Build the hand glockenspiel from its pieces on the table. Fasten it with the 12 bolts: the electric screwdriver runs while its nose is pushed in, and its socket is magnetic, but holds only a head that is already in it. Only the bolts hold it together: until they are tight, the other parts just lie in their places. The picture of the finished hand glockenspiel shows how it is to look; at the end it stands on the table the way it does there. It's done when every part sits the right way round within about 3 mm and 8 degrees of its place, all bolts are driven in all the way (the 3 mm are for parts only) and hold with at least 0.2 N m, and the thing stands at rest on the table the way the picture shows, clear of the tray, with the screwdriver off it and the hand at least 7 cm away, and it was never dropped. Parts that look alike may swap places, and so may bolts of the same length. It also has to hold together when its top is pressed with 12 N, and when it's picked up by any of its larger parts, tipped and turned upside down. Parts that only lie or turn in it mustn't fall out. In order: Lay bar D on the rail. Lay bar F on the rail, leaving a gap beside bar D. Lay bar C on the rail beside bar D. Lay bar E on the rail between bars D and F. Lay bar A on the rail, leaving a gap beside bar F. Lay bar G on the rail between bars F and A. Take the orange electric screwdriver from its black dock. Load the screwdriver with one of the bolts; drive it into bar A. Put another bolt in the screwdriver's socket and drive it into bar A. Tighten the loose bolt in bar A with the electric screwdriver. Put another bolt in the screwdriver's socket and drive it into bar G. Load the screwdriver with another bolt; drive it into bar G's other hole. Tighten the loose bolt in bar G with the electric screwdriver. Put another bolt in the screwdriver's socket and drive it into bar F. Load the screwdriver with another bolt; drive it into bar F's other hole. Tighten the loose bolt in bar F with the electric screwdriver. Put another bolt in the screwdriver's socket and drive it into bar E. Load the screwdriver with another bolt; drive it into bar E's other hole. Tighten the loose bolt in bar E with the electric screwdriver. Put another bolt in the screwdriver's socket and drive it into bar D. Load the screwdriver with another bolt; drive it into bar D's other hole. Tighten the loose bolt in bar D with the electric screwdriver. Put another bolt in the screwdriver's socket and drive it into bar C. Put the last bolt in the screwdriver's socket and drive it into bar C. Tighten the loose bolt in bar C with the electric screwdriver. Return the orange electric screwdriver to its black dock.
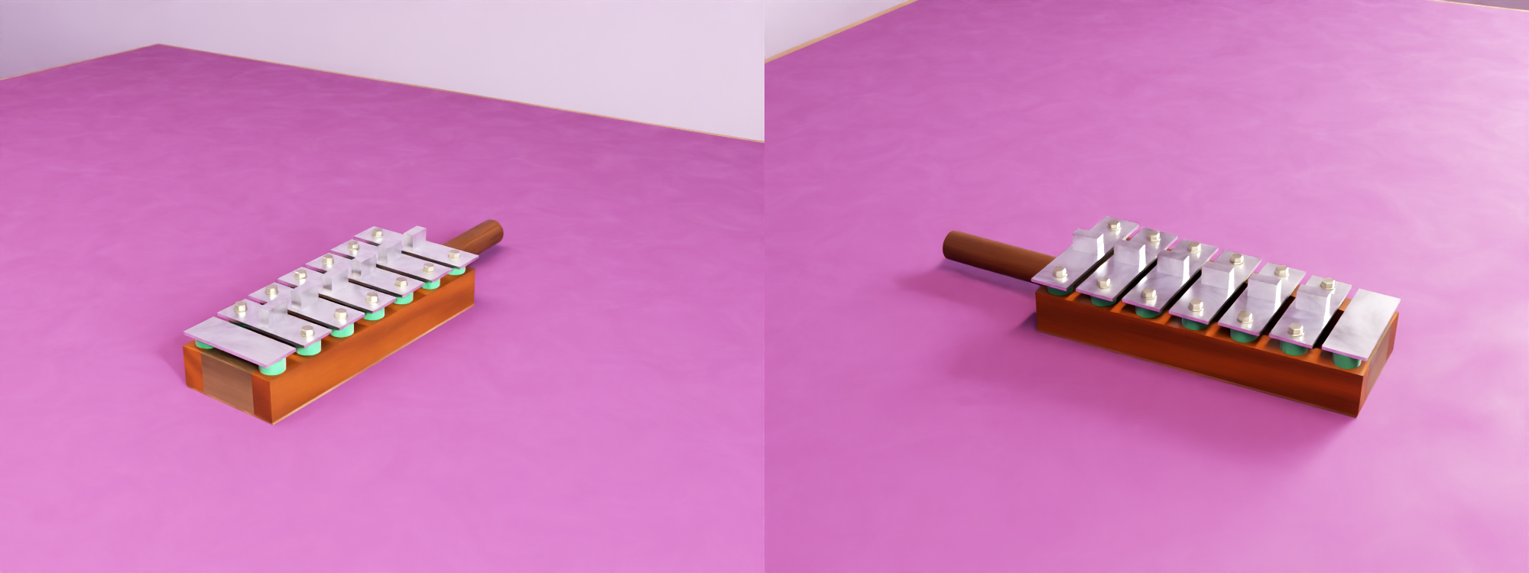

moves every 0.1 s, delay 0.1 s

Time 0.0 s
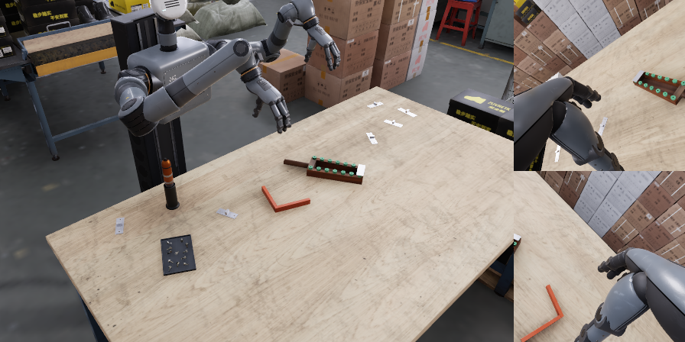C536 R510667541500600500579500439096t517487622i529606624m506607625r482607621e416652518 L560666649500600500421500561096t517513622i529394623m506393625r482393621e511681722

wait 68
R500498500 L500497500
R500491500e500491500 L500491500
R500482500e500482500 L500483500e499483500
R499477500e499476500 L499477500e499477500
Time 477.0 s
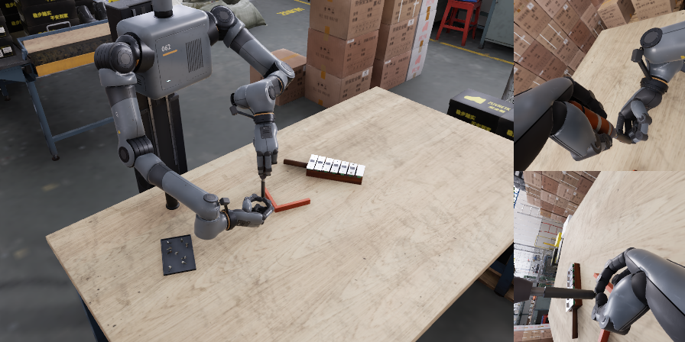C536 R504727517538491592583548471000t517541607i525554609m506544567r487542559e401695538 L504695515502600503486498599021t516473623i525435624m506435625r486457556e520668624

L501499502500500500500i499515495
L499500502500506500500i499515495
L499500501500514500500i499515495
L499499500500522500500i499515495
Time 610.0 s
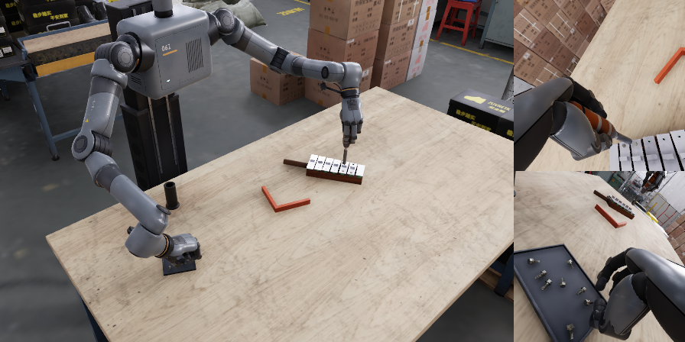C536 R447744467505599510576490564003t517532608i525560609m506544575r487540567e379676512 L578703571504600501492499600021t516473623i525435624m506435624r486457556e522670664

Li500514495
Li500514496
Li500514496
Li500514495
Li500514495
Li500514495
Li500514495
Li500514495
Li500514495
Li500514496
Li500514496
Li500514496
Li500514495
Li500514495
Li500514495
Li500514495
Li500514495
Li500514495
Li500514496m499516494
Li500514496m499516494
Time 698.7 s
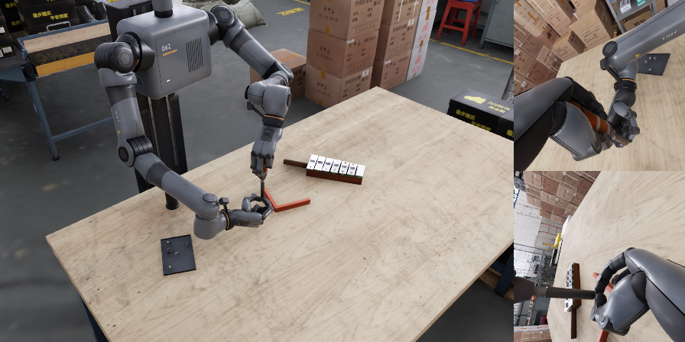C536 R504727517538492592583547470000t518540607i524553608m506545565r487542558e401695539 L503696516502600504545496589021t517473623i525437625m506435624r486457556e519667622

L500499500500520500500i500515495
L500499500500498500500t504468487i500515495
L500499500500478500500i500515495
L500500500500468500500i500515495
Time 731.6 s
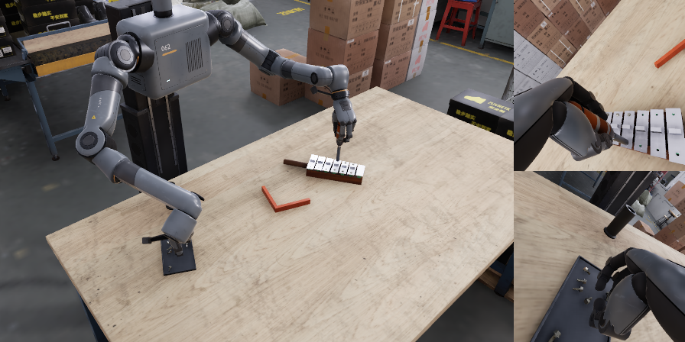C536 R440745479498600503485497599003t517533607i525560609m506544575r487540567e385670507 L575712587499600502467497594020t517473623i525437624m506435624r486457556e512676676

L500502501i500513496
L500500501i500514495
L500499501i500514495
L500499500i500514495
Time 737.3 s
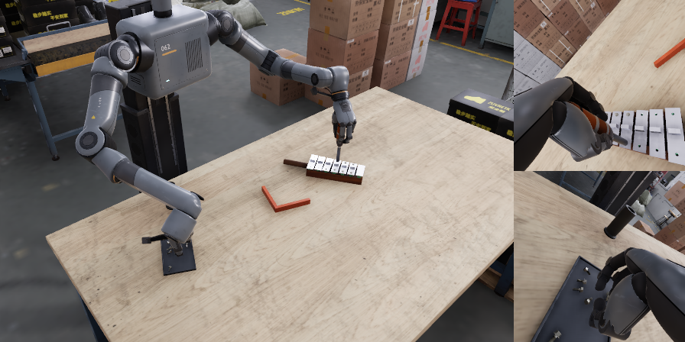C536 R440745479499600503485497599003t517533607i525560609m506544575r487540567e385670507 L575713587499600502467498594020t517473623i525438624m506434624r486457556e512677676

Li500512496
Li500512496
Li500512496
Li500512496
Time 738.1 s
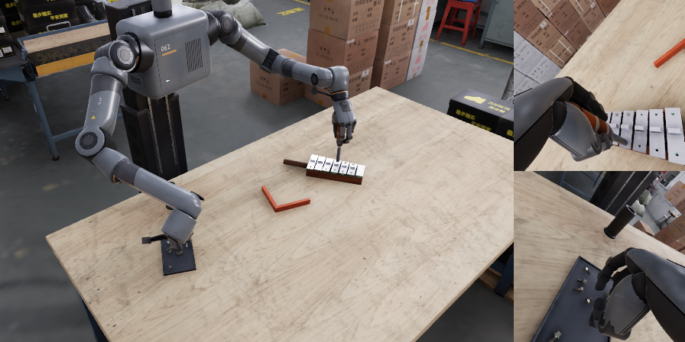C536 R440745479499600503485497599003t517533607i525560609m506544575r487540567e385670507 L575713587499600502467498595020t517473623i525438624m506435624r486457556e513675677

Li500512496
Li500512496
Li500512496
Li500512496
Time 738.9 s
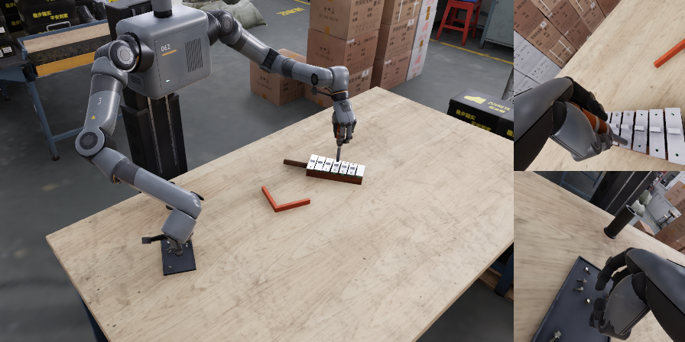C536 R440745479499600503485497599003t517533607i525560609m506544575r487540567e385670507 L575713587499600502467498595020t517473623i525438624m506435624r486457556e513675677

Li500512496
Li500512496
Li500512496
Li500512496
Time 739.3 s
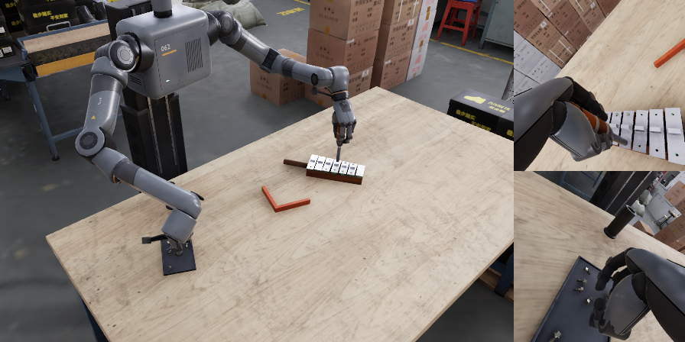C536 R440745479499600503485497599003t517533607i525560609m506544575r487540567e385670507 L575713587499600502467498595020t517473623i525438624m506434624r486457556e513675677

Li500512496
Li500512496
Li500512496
L500506501i500512496
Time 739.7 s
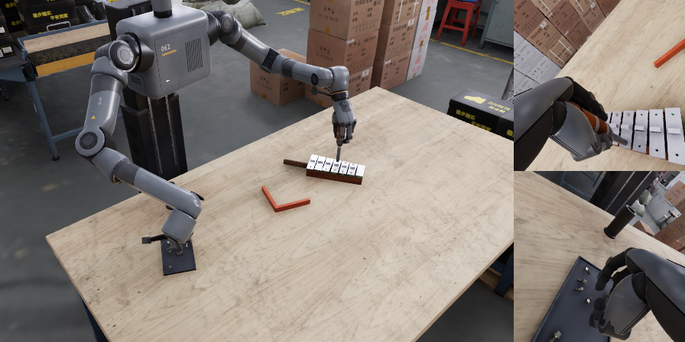C536 R440745479499600503485497599003t517533607i525560609m506544575r487540567e385670507 L575713587499600502467498595020t517473623i525438624m506434624r486457556e513675677

L500504501i500512496
L500501501i500512496
L500500501i500512496
L502500501501500501500i500512496
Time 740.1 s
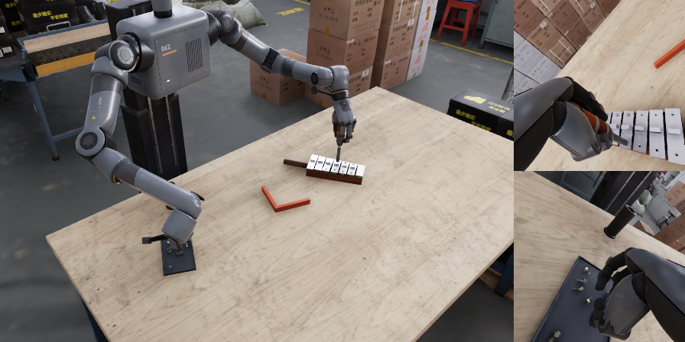C536 R440745479498600503485497599003t517533607i525560609m506544575r487540567e385670507 L575712587498600502467497595020t516473623i525438624m506434624r486457556e513675677

L508501499502500506500i500512496
L513502497504500511500i500512496
L516503495505500513500i500512496
L518504494505500514500i500512496
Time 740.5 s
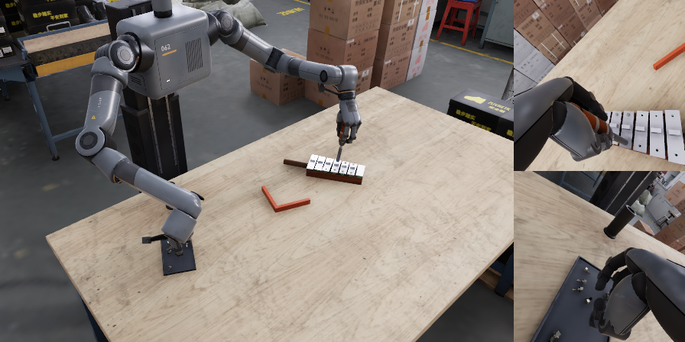C536 R440745479498600503485497599003t517533607i525560609m506544575r487540567e385670507 L579712586484598507469488594020t516473623i525438624m506434624r486457556e519672669

L519504495505500515500i500512496
L519505495505500515500i500512496
L518507495505500514500i500512496
L516506495505500512500i500512496
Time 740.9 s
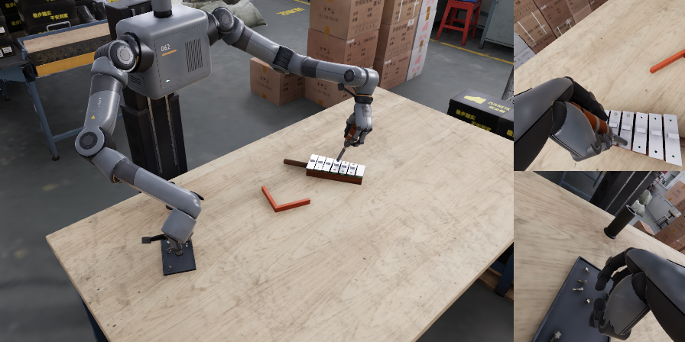C536 R440745479498600503485497599003t517533607i525560609m506544575r487540567e385670507 L585713584462591514473475593020t516473623i525438624m506434624r486457556e527664653

L511504496504500509500i500512496m499517493
L506501498502500505500i500512496m499517493
L503498500501500502500t503467487i500511496
L501495500500500499500i500511496
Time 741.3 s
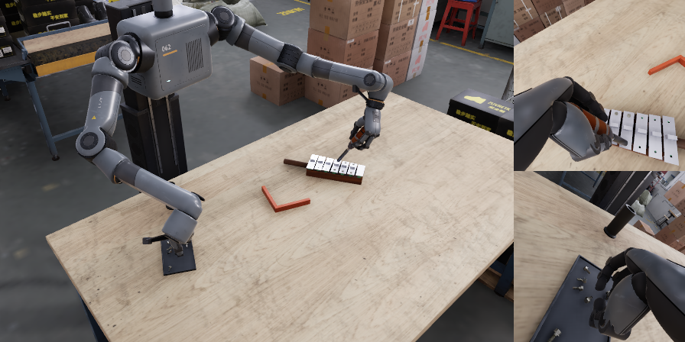C536 R440745479498600503485497599003t517533607i525560609m506544575r487540567e385670507 L588714583452586518476468592020t515473623i525439624m506434624r486457556e530658641

L498492501499500496500i500511496
L495489502498500494500i500511496
L493490500498500494500t505468487i500511496
L492492497498500494500i500511496
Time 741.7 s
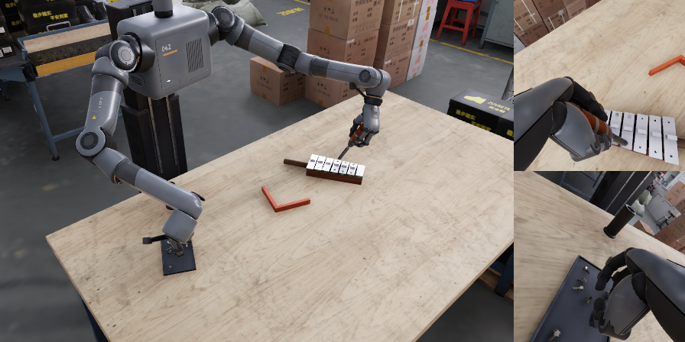C536 R440745479498600503485497599003t517533607i525560609m506544575r487540567e385670507 L587710583459590516474472592020t515473623i525439624m506434624r486457556e529662649

L489491494497500493500i500511496
L486488492497500491500i500511496
L482486491496500488500i500512496
L479486490495500486500i500512496
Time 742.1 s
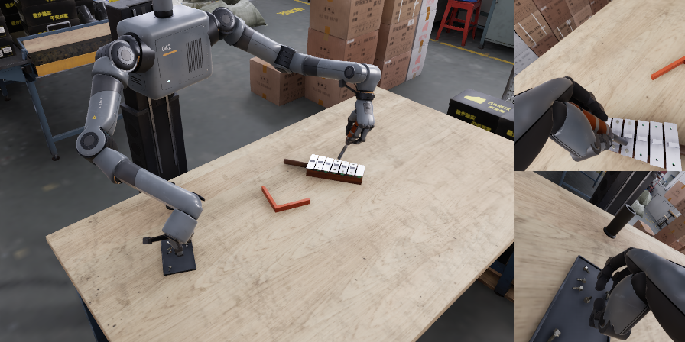C536 R440745479498600503485497599003t517533607i525560609m506544575r487540567e385670507 L581706579472595512471480593020t516473623i525438624m506434624r486457556e525667659

L478488489495500486500i500512496
L478491489495500487500i500512496
L481493490496500488500i500512496
L485495492497500490500i500512496
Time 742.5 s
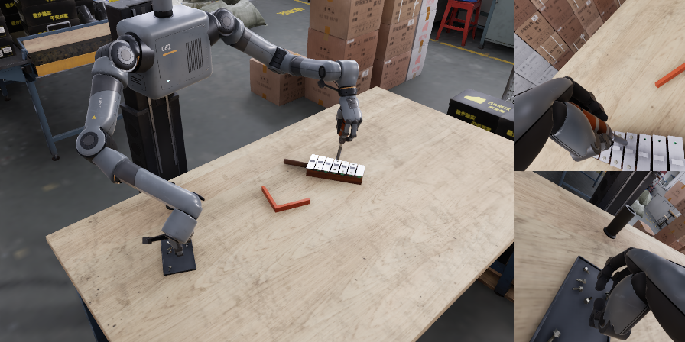C536 R440745479498600503485497599003t517533607i525560609m506544575r487540567e385670507 L573702575493600505467493594020t516473623i525438624m506434624r486457556e520671667

L490500495497500494500i500512496
L494504497498501497500i500512496
L498503498i500512496
L500501500500500500500i500512496
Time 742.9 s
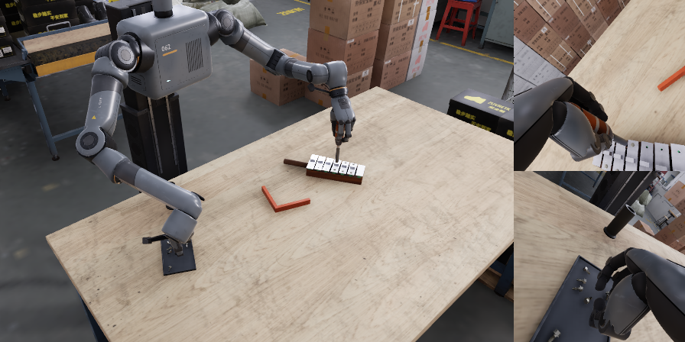C536 R440745479498600503485497599003t517533607i525560609m506544575r487540567e385670507 L570703573499600502468498595020t516473623i525438624m506434624r486457556e518673669

L500500500i500512496
Li500512496
Li500512496
Li500512496
Lt505468488i500512496
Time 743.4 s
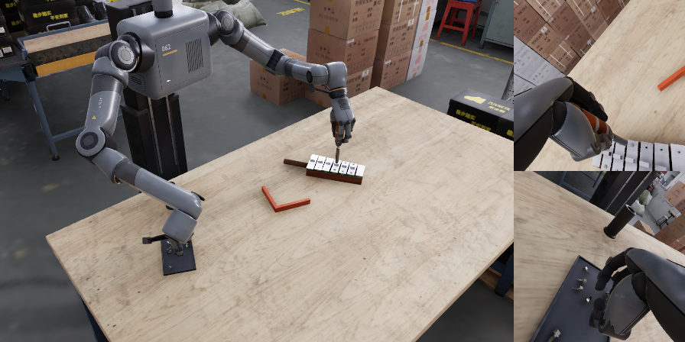C536 R440745479498600503485497599003t517533607i525560609m506544575r487540567e385670507 L570703573499600502468498595020t516473623i525438624m506434624r486457556e518673669

Li500512496
Lt504468487i500512496
Li500512496
Li500512496
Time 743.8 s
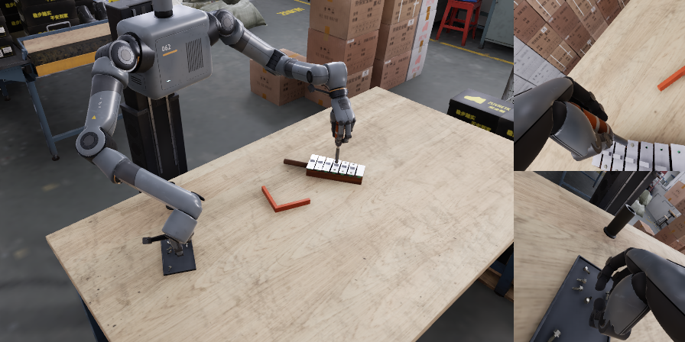C536 R440745479498600503485497599003t517533607i525560609m506544575r487540567e385670507 L570703573499600502468498595020t517473623i525438625m506434624r486457556e518673669

Li500512496
Li500512496
Li500512496
Li500512496
Li500512496
Li500512496
Li500512496
Li500512496
Li500512496
Li500512496
Li500512496
Li500512496
Li500513496
Lt502468488i500513496
Li500513495
Lt502468487i500513495
Li500512495
Li500512496
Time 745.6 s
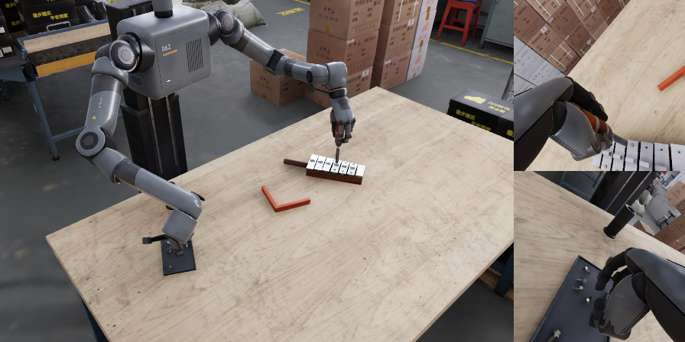C536 R440745479498600503485497599003t517533607i525560609m506544575r487540567e385670507 L570703573499600502468498595020t516473623i525438624m506434624r486457556e518673669

Li500512496
Li500512496
Li500512496
Li500512496
Lt504468487i500512496
Li500512496
Li500512496
Li500512496
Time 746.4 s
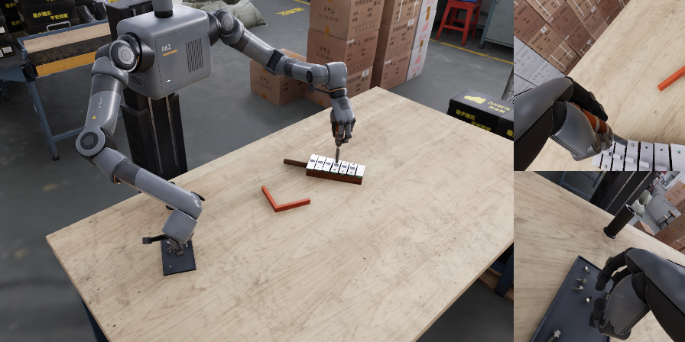C536 R440745479498600503485497599003t517533607i525560609m506544575r487540567e385670507 L570703573499600502468498595020t517473623i525438624m506434624r486457556e518673669

Li500512496
Li500512496
L499502500i500512496
L499507500i500512496
L499510500500500501500i500512496
L498510500i500512496
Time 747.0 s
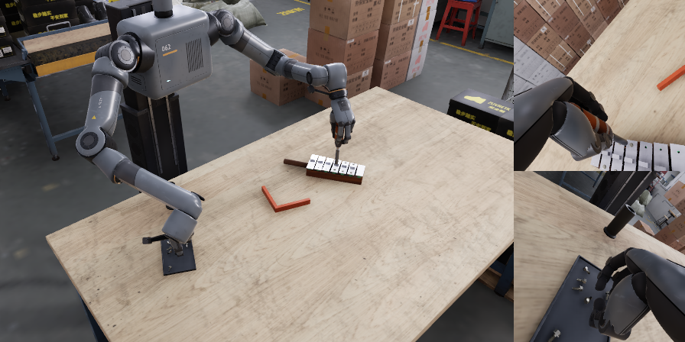C536 R440745479498600503485497599003t517533607i525560609m506544575r487540567e385670507 L570705573499600502468498595020t517473623i525438624m506434624r486457556e517674669

L499509500i500512496
L499507501i500512496
L499505501i500512496
L499503500i500512496
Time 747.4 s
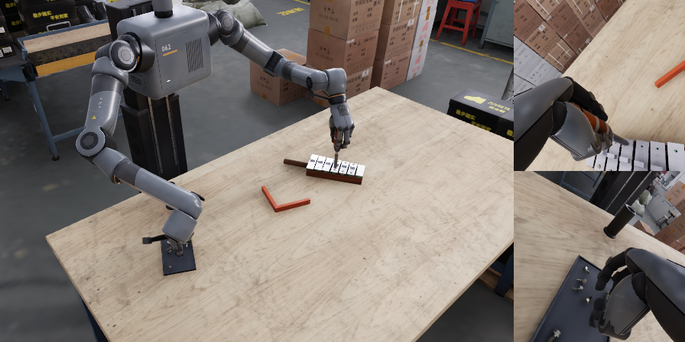C536 R440745479498600503485497599003t517533607i525560609m506544575r487540567e385670507 L570709573498600502468497595020t517473623i525438624m506434624r486457556e516675669

Li500512496
L500500500i500512496
L500500500i500512496
L501500499i500512496
